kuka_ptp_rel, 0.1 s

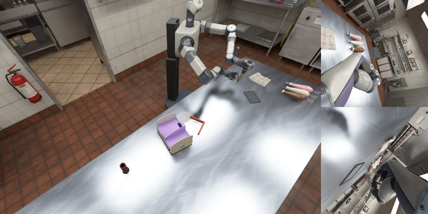R joints 68 44 -105 116 -14 -73 5, 586 -193 99, 79 -59 -16, 52 79 -32, 0, tips 18 39 107, 19 52 108, 6 44 70, -9 40 63, -21 40 57. L joints 89 0 -111 85 -7 -67 -140, 651 -189 280, 56 -81 16, -81 -52 26, 0, tips 18 -32 123, 21 -40 122, 5 -34 118, -10 -39 74, -22 -37 72. Torso joints 649. Base. Camera 375 -1476 1075, -28 60 -75, 93 36 -7

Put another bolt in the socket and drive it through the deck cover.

L: PTP_REL {A1 -0.09, A2 -0.12, A3 -0.04, A4 -0.08, A5 -0.06, A6 -0.07, A7 0.03}
